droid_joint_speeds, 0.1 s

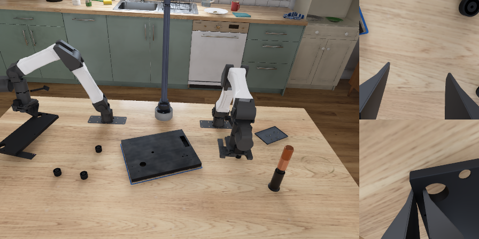R joints -78 21 93 66 81 -62, 122 -640 61, 16 2 -99, 26 96 6, 11. L joints 0 26 75 80 89 -1, 397 297 109, -3 -1 -100, 2 100 -1, 75. Camera 1206 48 850, -81 3 -58, 0 100 5

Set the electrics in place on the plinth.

[0.56, 0.11, -0.21, 0.19, -0.02, -0.04, 0.99, 0.00, 0.00, 0.00, 0.00, 0.00, 0.00, 0.00]
